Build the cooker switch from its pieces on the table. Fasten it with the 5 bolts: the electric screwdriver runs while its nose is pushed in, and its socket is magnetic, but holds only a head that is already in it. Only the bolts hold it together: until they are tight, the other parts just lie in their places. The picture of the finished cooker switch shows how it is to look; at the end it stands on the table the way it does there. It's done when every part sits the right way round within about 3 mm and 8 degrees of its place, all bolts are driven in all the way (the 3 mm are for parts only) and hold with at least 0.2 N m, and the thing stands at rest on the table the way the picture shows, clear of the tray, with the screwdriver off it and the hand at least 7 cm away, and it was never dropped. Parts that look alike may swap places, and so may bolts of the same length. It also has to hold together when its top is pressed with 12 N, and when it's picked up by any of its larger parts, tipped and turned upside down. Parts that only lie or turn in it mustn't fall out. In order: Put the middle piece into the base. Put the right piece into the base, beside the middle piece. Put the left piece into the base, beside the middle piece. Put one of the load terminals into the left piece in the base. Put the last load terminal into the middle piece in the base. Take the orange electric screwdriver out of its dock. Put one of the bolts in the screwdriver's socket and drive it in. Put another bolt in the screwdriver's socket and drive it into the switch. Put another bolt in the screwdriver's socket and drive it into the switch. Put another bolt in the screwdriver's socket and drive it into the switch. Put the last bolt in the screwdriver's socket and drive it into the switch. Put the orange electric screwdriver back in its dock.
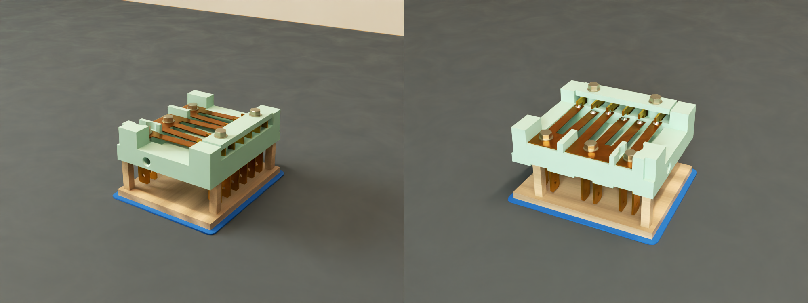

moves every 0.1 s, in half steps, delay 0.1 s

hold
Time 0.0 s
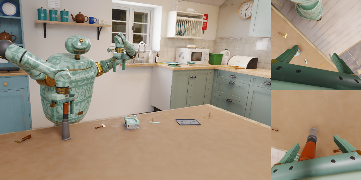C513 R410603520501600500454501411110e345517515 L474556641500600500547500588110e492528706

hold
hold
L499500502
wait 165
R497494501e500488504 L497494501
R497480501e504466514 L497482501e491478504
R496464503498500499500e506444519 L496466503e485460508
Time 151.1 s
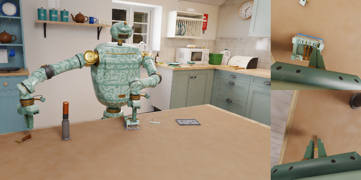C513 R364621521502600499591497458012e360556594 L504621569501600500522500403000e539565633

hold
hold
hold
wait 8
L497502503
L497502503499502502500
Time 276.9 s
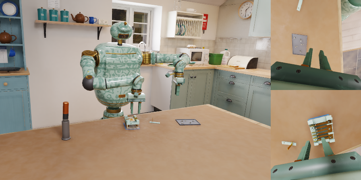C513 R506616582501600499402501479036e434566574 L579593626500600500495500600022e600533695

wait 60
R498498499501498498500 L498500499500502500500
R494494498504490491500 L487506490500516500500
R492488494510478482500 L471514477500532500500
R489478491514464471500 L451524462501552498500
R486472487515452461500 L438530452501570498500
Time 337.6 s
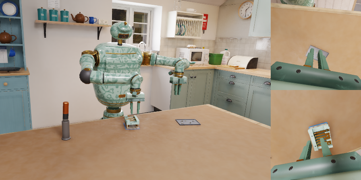C513 R501611572504600498401503486029e425553568 L579592625500600499594500535014e600543694

R419458456502530501500
R418458458502530501500
R418456458502530501500
R417454456502532501500
R418456458501532503500
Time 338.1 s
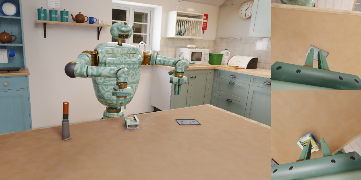C513 R480600560503600498401504515029e404543567 L579592625500600499594500535014e600543694

R417456460501530503533e433478515
R418458458502530501500
R418460458502530501500
R417460456501530503500
R416458453501530503500
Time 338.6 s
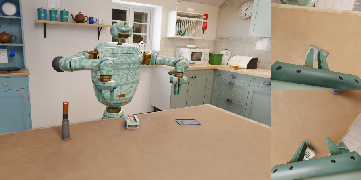C513 R455587547502600498411503545062e386537572 L579592625500600499594500535014e600543694

R418456454501530503500
R417458456499530502500
R418462458499530502500
R416466457502532501500
R417474456502532501500
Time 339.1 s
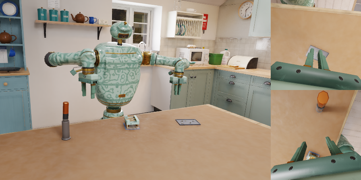C513 R435578536501600498425502566062e375533578 L579592625500600499594500535014e600543694

R415482455499532502500
R410490455499532502500
R417496460499530502500
R437500469499524502500
R461502479499514502500
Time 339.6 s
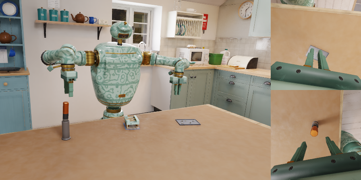C513 R412574525500600499447501585062e370532582 L579592625500600499594500535014e600543694

R482500490499506502500
hold
hold
hold
hold
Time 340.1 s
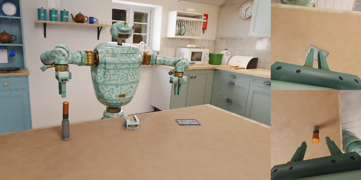C513 R409575523499600499451501587062e369532582 L579592625500600499594500535014e600543694

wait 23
R499500502500502500500
R506510502500510500500
R511522505500520500500
R514542502500526500500
R514560502500526500484
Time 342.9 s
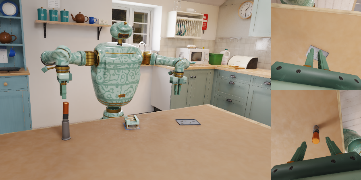C513 R411580523499600499463501593062e370533582 L579592625500600499594500535014e600543694

R513572501500518500500
R507576503
R501568503
R499558502
R497540501
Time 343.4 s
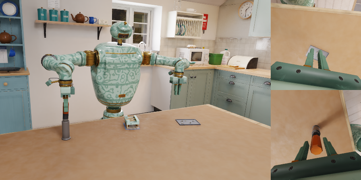C513 R413599523499600499470500595046e370539581 L579592625500600499594500535014e600543694

R500524500
R500510500
hold
hold
R500500500500500500460
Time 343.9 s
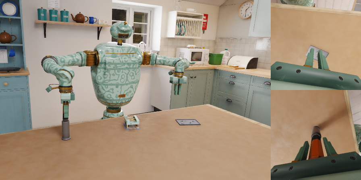C513 R413602523499600499470500595046e370540581 L579592625500600499594500535014e600543694

R500500500500502500460
R499498502500500500460
R501498498498500499490
R501498498498500499490
R501498498498500499490
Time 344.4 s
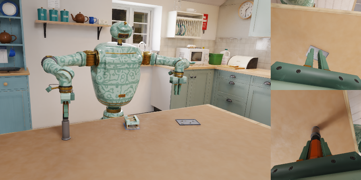C513 R412602524499600500471500596029e370540581 L579592625500600499594500535014e600543694

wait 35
R501492498 L504502495
R501476498 L512514483
R500456500 L522526468
R500430500 L535540450
R502416501 L544550438500500500495
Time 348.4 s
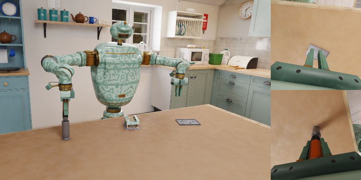C513 R412596523499600499471501596029e370538582 L583596620500600500594500535014e598546689

R503416499 L545556436
R506418501 L545556436
R511418505500496500500 L545556435
R520428513502488501500 L541552439
R545452528502476501500 L534542451
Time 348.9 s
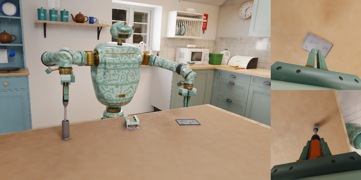C513 R414574524499600499468501595029e372531581 L595612602499600501594500535008e591555673

R570478541500464500500 L523526466
R582490548500456500500 L512512483
R585496550501454498500
R587500550501454498500
R587502550501452498500
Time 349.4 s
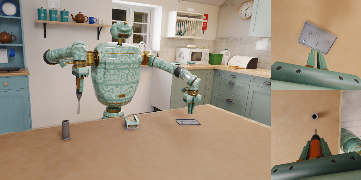C513 R434570535500600499437501577029e378530577 L599617596500600500594500535008e589557668

R589502551502452501500
R591502552500454500500
R592500550501454498500
R588500549501454498500
R587502550500454500500
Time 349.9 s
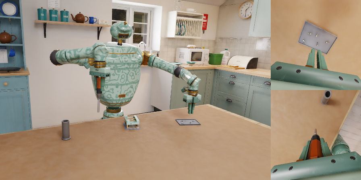C513 R458571548500600499410501543029e393530570 L599617596500600500594500535008e589557668

R589502551500454500500
R590500549501454498500
R588500549501454498500
R588500549501452498500
R586498548498454499500e585514495
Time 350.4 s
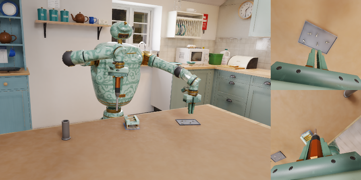C513 R483572561500600500400500500029e414530566 L599617596500600500594500535008e589557668

R588498549498454499500
R589500551501454498500
R590498554501454498500
R587500555499454497500
R587500555498452499500e592518529
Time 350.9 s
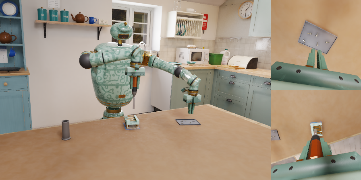C513 R507573575501600500410501457029e439533569 L599617596500600500594500535008e589557668

R585502551500454500500
R578508546501458498500
R564510538499464497500
R543512523499478497500
R520510509501490498500
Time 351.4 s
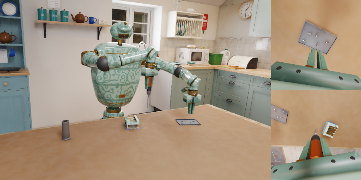C513 R527575587500600500432501426029e458537578 L599617596500600500594500535008e589557668

R506504502500496500500
hold
hold
hold
hold
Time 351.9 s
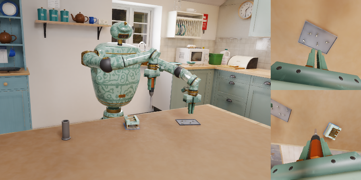C513 R529576588500600500434501424029e459538578 L599617596500600500594500535008e589557668

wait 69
L495502502500514500500
L488508503500536500500
L480516507500560500500
L472522510500580500500
L467524512500590500500
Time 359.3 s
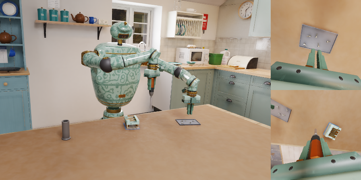C513 R529576588500600500434501424029e459538578 L596619597500600500600500502008e589560669

L466526514500594500500
L466524514500592500500
L468524514500592500500
L474520511500578500500
L482516507500558500500
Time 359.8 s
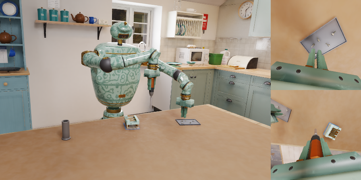C513 R529576588500600500434501424029e459538578 L586627600500600500562500422008e588566673

L489508504500532500500
L495502502
hold
hold
hold
hold
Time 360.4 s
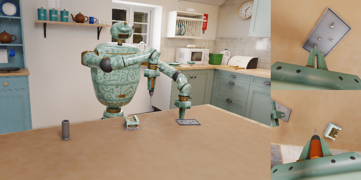C513 R529576588500600500434501424029e459538578 L585628600500600500551500414008e588567673

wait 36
L499502502
L498506504
L498514504
L498520504
L497522503
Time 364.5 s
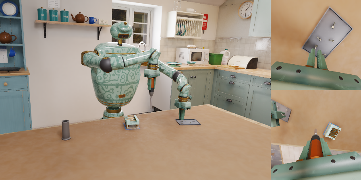C513 R529576588500600500434501424029e459538578 L585631601500600500551500414008e587568673

L499518502
L499512502
hold
L500500500
L500500500
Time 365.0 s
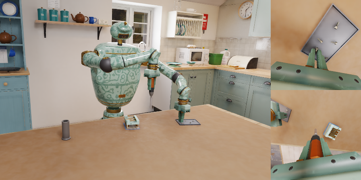C513 R529576588500600500434501424029e459538578 L585634601500600500551500414008e586570673

hold
hold
hold
hold
hold
hold
hold
hold
hold
hold
hold
L499500502
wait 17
L499500502500502500497
hold
L500500500500500500500
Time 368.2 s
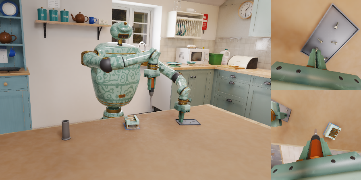C513 R529576588500600500434501424029e459538578 L585634601500600500550500413003e586570674

hold
hold
L500500500500500500497
hold
hold
L498500499500500500505
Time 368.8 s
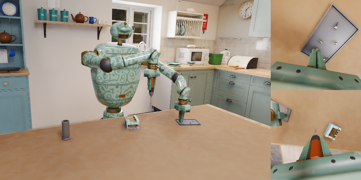C513 R529576588500600500434501424029e459538578 L585634601500600500550500414003e586570673

hold
hold
hold
hold
L499500502
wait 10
L499498502
L499488502
L497472501497498501500
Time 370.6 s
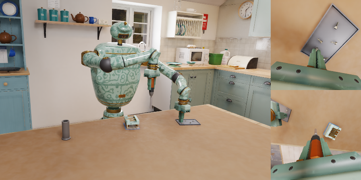C513 R529576588500600500434501424029e459538578 L585634601500600500550500414003e587569674

L493454501494486504500
L486444503492470508500
L474450500489450515500
L464462493485432524500
L458476491487424531500
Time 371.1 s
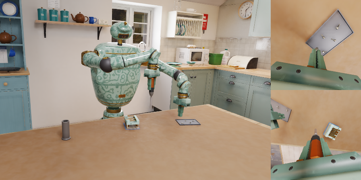C513 R529576588500600500434501424029e459538578 L581622601493599491573499432003e591565679

L455484489488422534500
L455490489491424537500
L453494488493424541500
L452496490496426546500
L454494491498426549500
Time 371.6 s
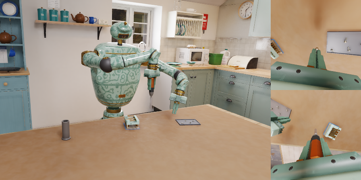C513 R529576588500600500434501424029e459538578 L569619598474592471596526496003e592568687

L455494494502428551500
L455496494505432554500
L455496494508434558500
L455494494511438561500
L455494494513442562500
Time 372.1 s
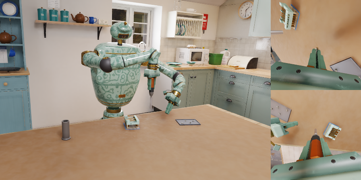C513 R529576588500600500434501424029e459538578 L556618596456576451555565552003e591573695

L456494492514444565500
L457494493517448566500
L457494494518452569500
L457494494521456572500
L457494494522460575500
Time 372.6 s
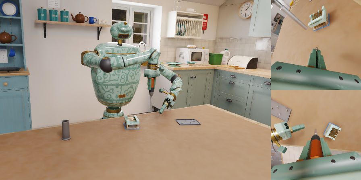C513 R529576588500600500434501424029e459538578 L544617594444553437479565573003e587580700

L459492495524464576500
L459492493524468576500
L459494489524476571500
L457498484522482561500
L463500480514488539500
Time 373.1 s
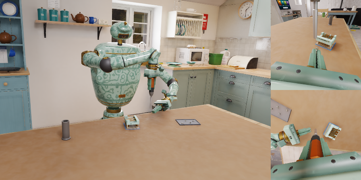C513 R529576588500600500434501424029e459538578 L533616592435526428429513569003e580589701

L471502481506494518500
L484500487502500505500
hold
L499498502500500500500
hold
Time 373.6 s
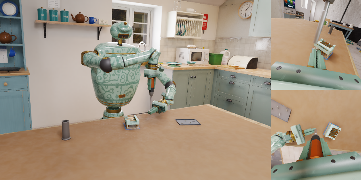C513 R529576588500600500434501424029e459538578 L528616588435521427425499566003e577592698

hold
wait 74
R499498502
R498506506502500501500
R495516511503500503500
R495518507503500503500
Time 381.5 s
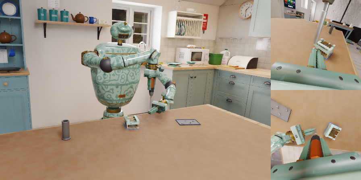C513 R529578589500600501434501424029e459539578 L528616588435521427425500566003e577592698

R499514502e501518503
R501512498
R500510500
R498508499
R498510499
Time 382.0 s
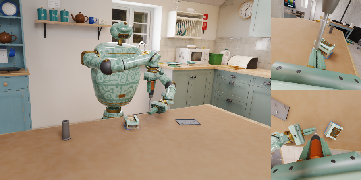C513 R529581589499600503434501424029e460542579 L528617588435522427425500566003e577591698

R498510499
R500510500 L498494499497500501500
R499508502 L498494499492500508500
R497508501 L496492498486500513500
R497508501 L496490498480500517500
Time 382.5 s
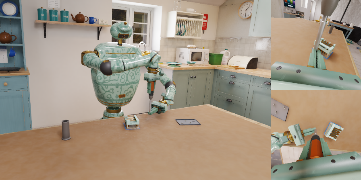C513 R529582589499600502435501424029e460543579 L528617588434519427426499567003e574595699

R497508501 L494492498480498515500
L496494498483498514500
L498492499486498513500
R499502502
R499496502 L497492501494500504500
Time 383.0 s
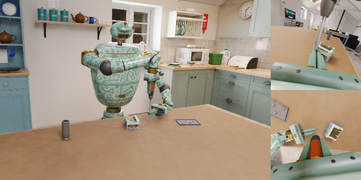C513 R529582588499600502435500424029e460543579 L527616588434501425425500566003e565602700

R499496502
hold
hold
hold
hold
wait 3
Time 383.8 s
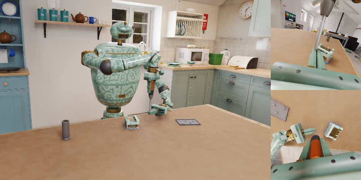C513 R529581588499600502434501424029e460542579 L527616588434501425425500566003e565602700

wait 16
R497500501
R497496501
R499492502
R502488501
R503484499
R502486496 L499502502
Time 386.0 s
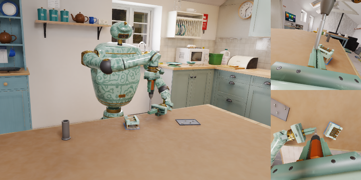C513 R529579588499600502434501424029e460540579 L527615588434500425425500566003e565602700

R502490496
hold
hold
hold
hold
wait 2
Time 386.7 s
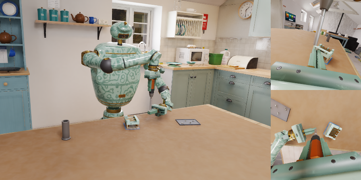C513 R529578588499600502434501424029e460539579 L527616588434500425425500566003e565602700

hold
hold
hold
hold
hold
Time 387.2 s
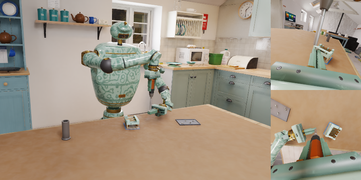C513 R529578588499600502434501424029e460539579 L527616588434500425425500566003e565602700

hold
hold
hold
hold
hold
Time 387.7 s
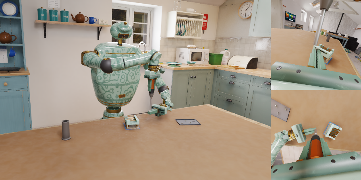C513 R529578588499600502434501424029e460539579 L527616588434500425425500566003e565602700

hold
hold
hold
hold
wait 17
R497498503
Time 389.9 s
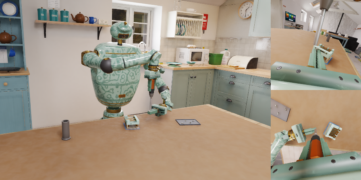C513 R529578588499600502434501424029e460539579 L527616588434500425425500566003e565602700

R491504505
R488508508
R493510506
R498510504
R499508502
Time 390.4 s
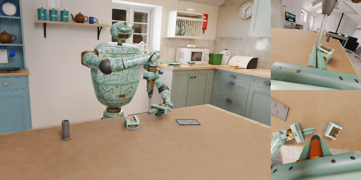C513 R528581589499600502435501424029e459541578 L527616588434500425425500566003e565602700

R499506502
R497508501
R497510501
R498510499
R500508500
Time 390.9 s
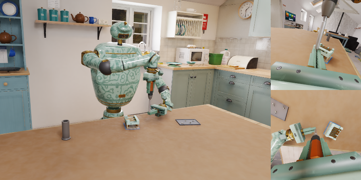C513 R528582589499600502435501424029e458542578 L527617588434501425425500566003e565602700

R501506503 L500492500497500503500
R498504504500500500500
hold
R497504503 L498494499
R497504503
